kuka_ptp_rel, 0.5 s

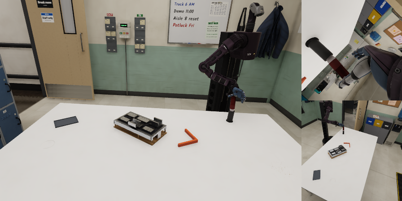R joints -30 42 -20 118 -64 -60 10, 338 -352 157, 42 -90 -12, 89 43 -16, 81, tips 13 -11 103, 18 89 104, 3 90 105, -10 90 102, -24 88 86. Torso joints 777. Base. Camera 1171 -1446 671, -82 40 -41, 43 90 2

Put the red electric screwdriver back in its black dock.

PTP_REL {A1 -0.08, A2 0.13, A3 0.16, A4 0.34, A5 0.28, A6 -0.06, A7 -0.27}
